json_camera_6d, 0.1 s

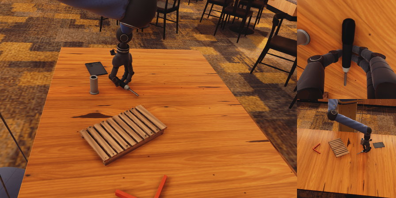R -148 -90 1263, -14 78 61, 71 -35 61, 23, tips 0 -22 176, 15 24 178, -15 24 178. Base. Camera 708, 10 -81 -58
{"arm": {"position": [-0.148, -0.090, 1.263], "rotation": [-0.695, -0.513, 0.504, 0.706, -0.353, 0.614], "gripper": 0.023, "thumb": [0.000, -0.022, 0.176], "index": [0.015, 0.024, 0.178], "middle": [-0.015, 0.024, 0.178]}, "base": [0.000, 0.000, 0.000]}

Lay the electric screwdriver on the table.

{"arm": {"position": [-0.149, -0.088, 1.265], "rotation": [-0.695, -0.514, 0.503, 0.706, -0.356, 0.612], "gripper": 0.010, "thumb": [0.000, -0.021, 0.176], "index": [0.015, 0.023, 0.178], "middle": [-0.015, 0.023, 0.177]}, "base": [0.000, 0.000, 0.000]}
